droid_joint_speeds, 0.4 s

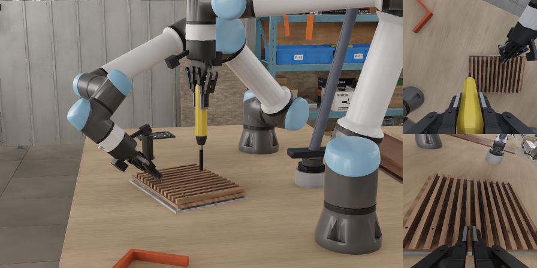R joints 29 48 65 67 79 0, 478 17 63, -70 -17 -69, -36 92 14, 6. L joints 22 -16 111 96 90 43, 362 155 298, 1 -1 -100, 36 -93 1, 29. Camera 569 1569 539, -14 -96 -23, -99 15 0

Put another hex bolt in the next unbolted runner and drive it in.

[0.00, 0.00, 0.00, 0.00, 0.00, 0.00, 0.86, 0.00, 0.00, 0.00, 0.00, 0.00, 0.00, 0.77]
